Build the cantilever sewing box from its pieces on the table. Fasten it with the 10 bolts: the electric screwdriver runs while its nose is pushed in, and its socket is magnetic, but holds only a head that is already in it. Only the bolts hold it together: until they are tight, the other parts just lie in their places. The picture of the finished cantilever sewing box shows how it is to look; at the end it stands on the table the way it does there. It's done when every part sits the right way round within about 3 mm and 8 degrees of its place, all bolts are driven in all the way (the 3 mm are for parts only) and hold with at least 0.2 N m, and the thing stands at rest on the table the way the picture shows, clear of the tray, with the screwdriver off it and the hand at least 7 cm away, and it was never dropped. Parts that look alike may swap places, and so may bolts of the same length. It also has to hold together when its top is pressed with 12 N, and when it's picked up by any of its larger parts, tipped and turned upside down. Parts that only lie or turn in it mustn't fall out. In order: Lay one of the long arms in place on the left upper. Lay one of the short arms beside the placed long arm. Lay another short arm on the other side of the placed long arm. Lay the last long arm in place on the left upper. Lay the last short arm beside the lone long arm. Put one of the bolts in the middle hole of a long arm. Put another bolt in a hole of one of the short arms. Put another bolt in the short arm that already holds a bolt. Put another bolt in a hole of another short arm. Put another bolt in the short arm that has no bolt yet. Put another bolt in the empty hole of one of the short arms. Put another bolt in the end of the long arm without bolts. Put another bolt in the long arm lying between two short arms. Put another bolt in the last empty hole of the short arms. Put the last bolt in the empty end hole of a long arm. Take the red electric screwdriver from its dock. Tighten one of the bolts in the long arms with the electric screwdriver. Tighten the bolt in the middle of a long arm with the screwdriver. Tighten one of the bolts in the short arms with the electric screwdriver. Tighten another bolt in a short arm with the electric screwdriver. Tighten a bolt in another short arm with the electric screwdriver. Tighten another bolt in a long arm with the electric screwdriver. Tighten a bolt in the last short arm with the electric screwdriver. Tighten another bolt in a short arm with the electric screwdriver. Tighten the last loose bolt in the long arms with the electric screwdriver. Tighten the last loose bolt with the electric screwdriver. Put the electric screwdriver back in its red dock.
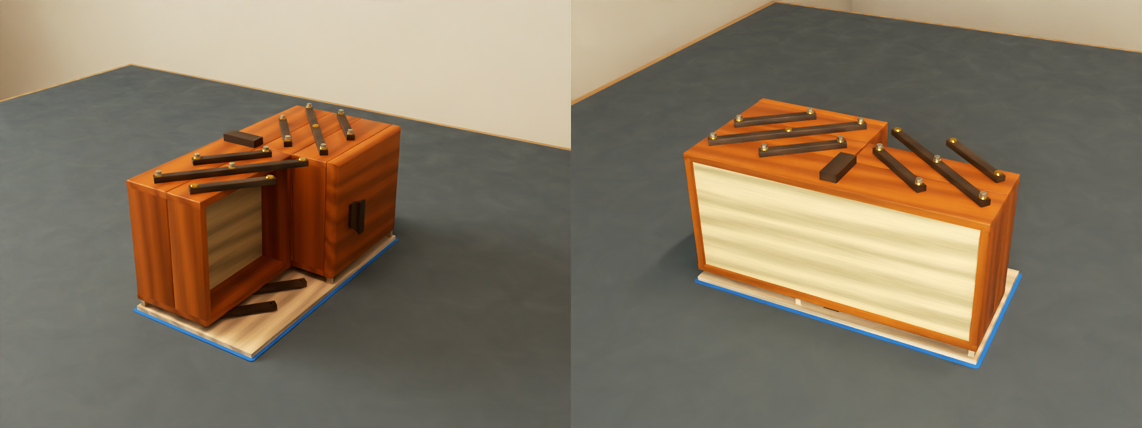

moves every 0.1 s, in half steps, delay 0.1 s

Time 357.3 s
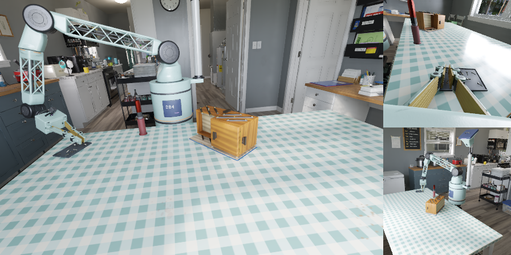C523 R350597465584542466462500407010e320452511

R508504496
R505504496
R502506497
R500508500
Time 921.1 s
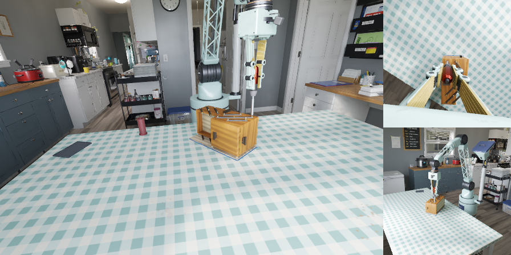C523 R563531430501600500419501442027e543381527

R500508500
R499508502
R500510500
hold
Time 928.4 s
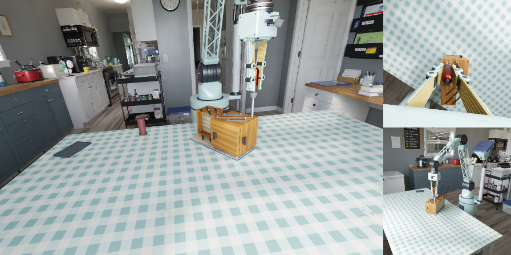C523 R563532430501600501419501442027e543381527

R475484487
R462492481
R459498481
R465502483
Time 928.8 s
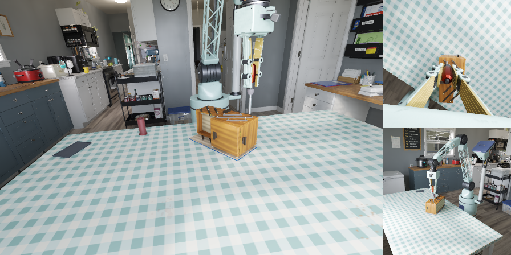C523 R557529427502600501419502442027e540381526

R478506489
R491506496
R497502500
hold
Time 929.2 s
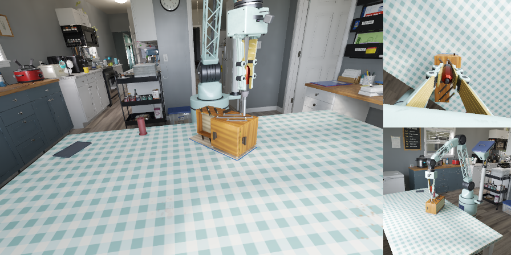C523 R553530425501600501419501442027e540382524

hold
hold
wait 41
R503500495
R506500492
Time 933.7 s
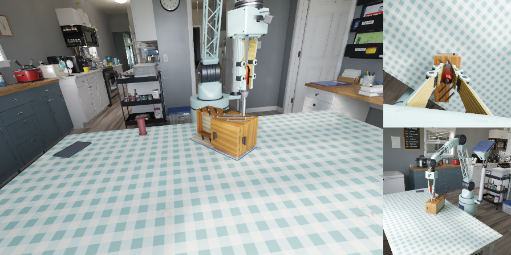C523 R553530425501600500419501442027e540382524

R507500490
R507500490
R505502493
R501504498
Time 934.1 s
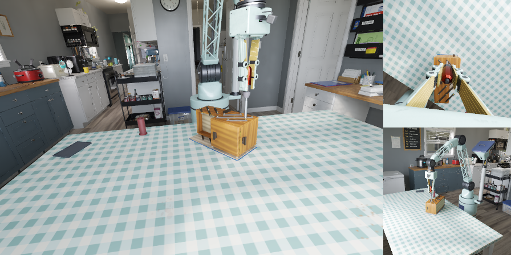C523 R554530423501600501419501442027e541383522

R500504500
R499506502
R500508500
R500508500
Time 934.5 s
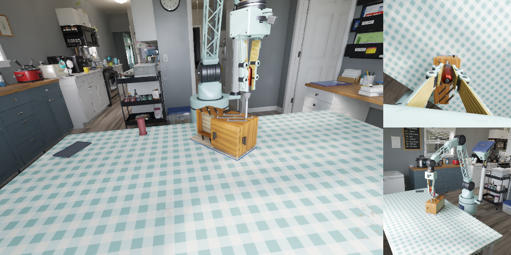C523 R554531423501600500419501442027e540383522

R500508500
R500508500
R500510500
R499510502
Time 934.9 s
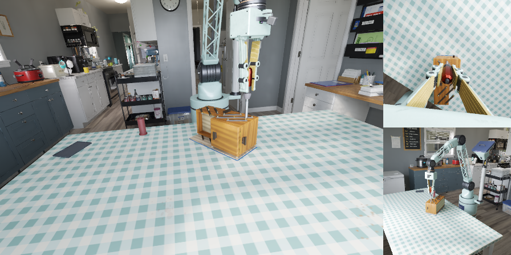C523 R554531423501600500419501442027e541383521

R500510500
R500508500
hold
hold
